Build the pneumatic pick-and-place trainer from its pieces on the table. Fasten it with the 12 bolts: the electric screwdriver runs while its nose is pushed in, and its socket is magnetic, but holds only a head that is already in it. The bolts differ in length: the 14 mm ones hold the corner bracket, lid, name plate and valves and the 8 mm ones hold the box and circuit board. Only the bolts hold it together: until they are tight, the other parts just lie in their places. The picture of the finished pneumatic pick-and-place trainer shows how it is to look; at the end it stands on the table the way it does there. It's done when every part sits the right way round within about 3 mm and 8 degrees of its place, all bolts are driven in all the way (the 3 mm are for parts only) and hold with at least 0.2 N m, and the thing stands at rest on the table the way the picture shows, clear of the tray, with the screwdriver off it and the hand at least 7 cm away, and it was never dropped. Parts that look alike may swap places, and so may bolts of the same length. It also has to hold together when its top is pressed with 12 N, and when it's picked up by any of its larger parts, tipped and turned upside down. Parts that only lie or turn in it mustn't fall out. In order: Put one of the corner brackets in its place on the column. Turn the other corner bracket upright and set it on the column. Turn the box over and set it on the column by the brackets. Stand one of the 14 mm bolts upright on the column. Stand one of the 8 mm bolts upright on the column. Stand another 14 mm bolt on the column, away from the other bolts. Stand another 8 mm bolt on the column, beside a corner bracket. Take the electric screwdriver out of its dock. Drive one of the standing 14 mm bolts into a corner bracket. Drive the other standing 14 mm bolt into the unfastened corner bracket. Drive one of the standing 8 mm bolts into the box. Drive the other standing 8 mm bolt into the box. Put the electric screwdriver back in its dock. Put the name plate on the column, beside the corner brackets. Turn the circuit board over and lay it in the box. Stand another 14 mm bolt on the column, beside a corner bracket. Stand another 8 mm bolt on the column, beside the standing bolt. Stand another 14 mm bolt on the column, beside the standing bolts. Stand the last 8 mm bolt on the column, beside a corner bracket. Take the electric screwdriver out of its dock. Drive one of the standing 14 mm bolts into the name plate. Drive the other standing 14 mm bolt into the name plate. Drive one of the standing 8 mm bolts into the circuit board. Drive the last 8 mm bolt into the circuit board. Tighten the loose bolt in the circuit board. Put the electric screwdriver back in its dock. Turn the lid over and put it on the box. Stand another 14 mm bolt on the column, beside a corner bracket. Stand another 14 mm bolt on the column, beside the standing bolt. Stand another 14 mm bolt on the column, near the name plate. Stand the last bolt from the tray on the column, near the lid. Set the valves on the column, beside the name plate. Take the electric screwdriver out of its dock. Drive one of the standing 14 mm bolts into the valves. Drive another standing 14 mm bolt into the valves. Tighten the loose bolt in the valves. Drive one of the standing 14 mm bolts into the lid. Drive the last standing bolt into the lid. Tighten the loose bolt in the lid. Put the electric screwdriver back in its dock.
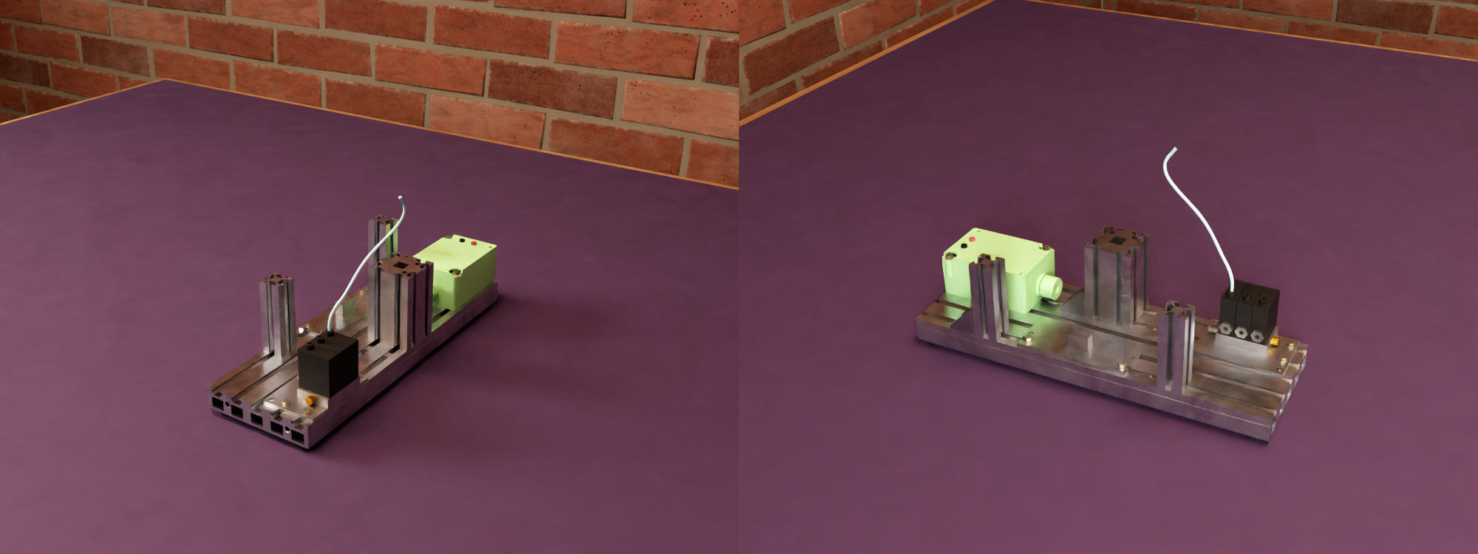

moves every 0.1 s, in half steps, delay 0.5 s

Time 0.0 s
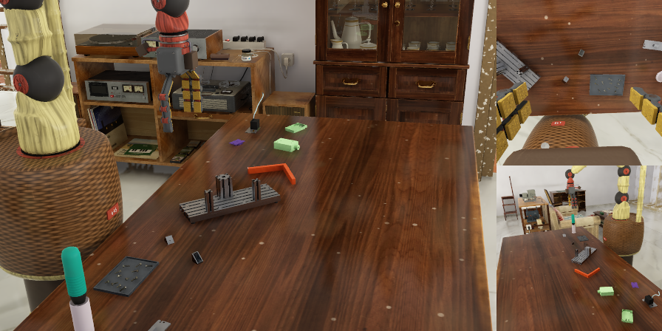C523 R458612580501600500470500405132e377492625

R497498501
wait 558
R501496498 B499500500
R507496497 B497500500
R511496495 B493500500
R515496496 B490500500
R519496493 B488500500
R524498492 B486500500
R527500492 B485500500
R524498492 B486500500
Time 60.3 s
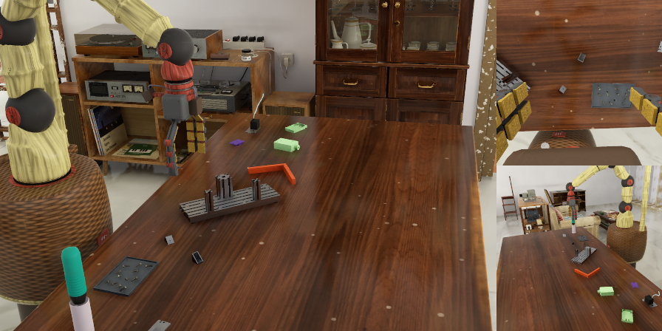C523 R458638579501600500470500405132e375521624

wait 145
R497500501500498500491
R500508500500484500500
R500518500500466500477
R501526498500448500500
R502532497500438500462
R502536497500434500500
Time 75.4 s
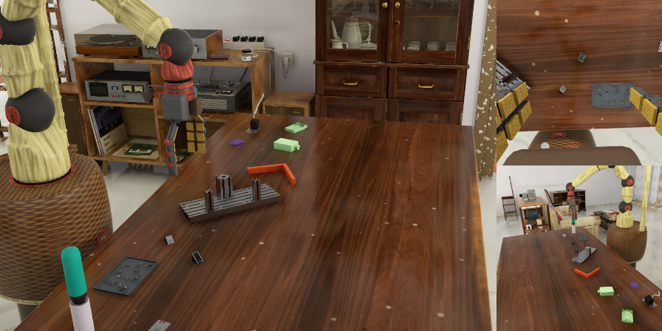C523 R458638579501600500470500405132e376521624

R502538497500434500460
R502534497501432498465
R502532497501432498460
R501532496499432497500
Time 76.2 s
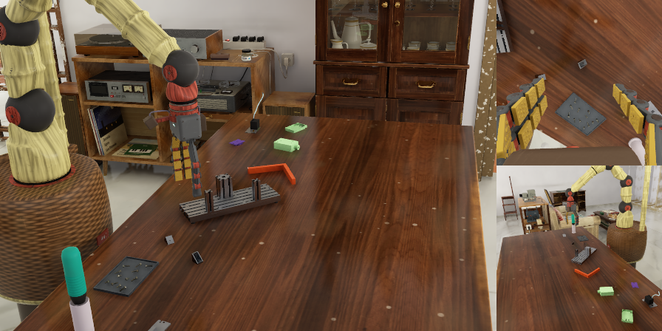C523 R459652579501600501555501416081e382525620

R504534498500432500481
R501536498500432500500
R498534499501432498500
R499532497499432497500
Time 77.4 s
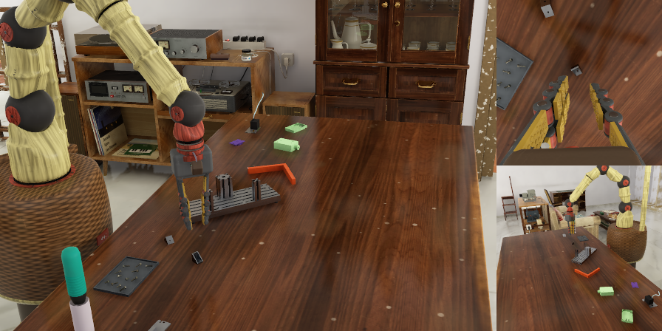C523 R460675575499600502591500540031e394535613

R498532496
R497510498
R496500499498500499500
hold
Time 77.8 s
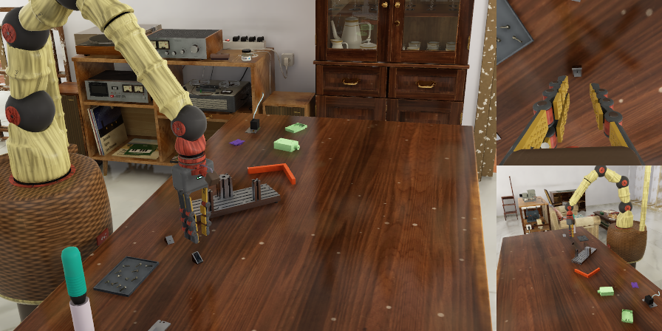C523 R461687574499600502574500568031e399540610

hold
hold
hold
hold
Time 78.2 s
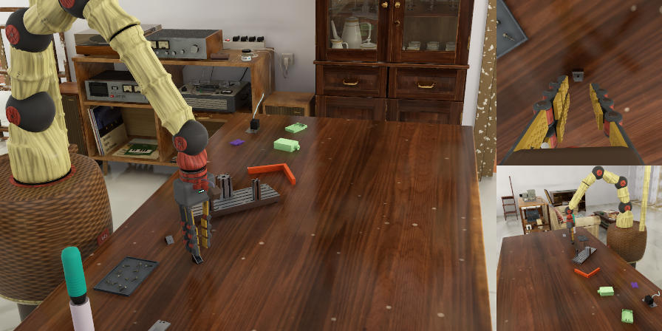C523 R460689573499600501574500568031e401542609

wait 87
R497502501
R498518499500504500500
R497532498
R498538496501504498500
R498532499
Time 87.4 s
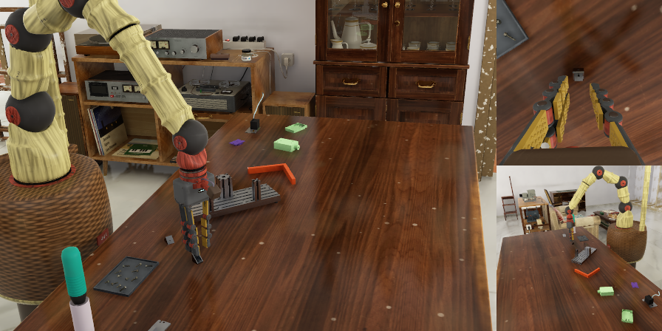C523 R460689573499600501574500568031e401542609

hold
R499502502
hold
hold
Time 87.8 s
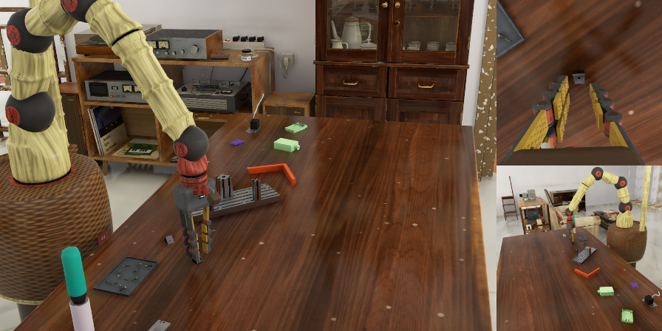C523 R460695573499600502575500566031e403545607

hold
hold
hold
hold
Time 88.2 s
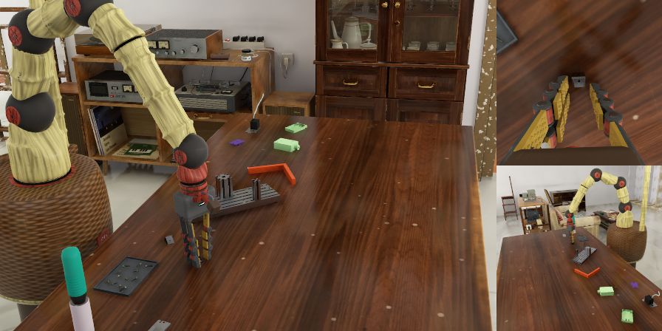C523 R460698573500600502575499566031e404547606

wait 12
R499500502
R499502502
R499504502
R497504501
R497504501
hold
R498500499
R499498502
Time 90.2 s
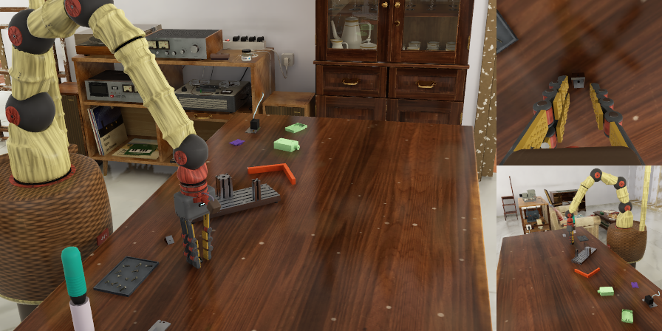C523 R460698573500600502575499566031e405547606

hold
hold
hold
hold
hold
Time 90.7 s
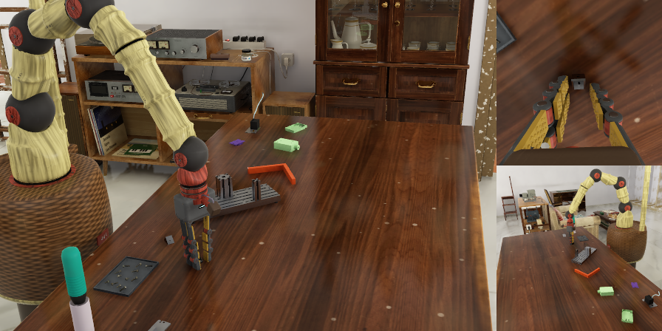C523 R460699573500600502575499566031e405548606

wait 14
R498496499
hold
R498496499
hold
hold
hold
hold
hold
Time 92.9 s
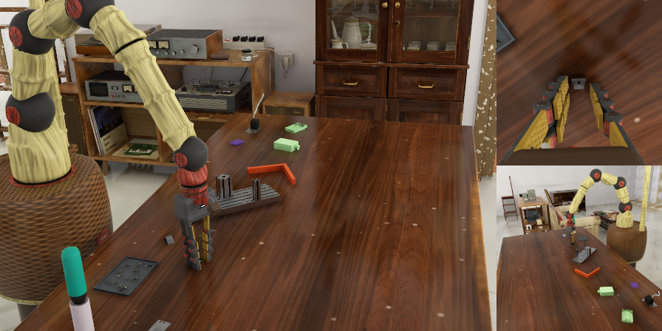C523 R460699573500600502575499566031e405548606

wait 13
R500496500499500502481
hold
hold
hold
hold
hold
hold
hold
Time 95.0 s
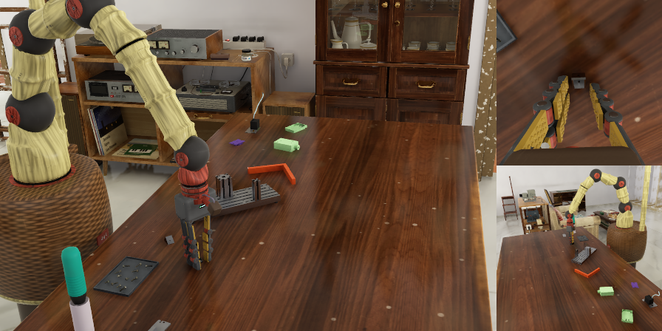C523 R460699573499600501576500566027e405548606

R497498501499500497490
hold
R497498501500500500500
hold
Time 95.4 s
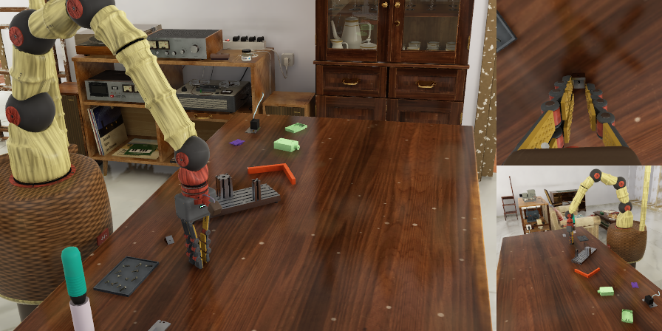C523 R460699573499600501575500566017e405548606

hold
hold
hold
hold
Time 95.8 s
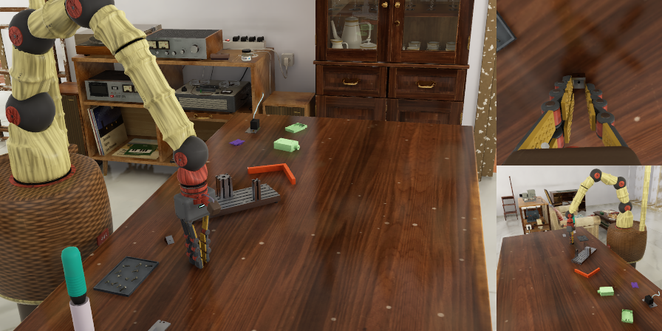C523 R460699573500600501575499566017e405548606

hold
hold
hold
hold
hold
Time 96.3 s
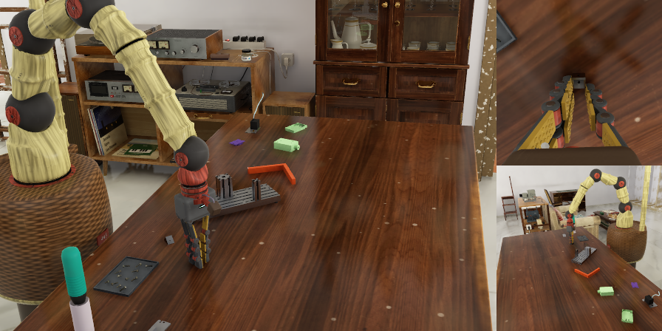C523 R460699573499600501575500566016e405548606

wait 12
R500486500
R501468498
R499448509500508500500
R491440528500524500500
R487442542500542500500
R490450548500558500500
R492458552502566501500
R491462554502570501500
R489462553502570501500
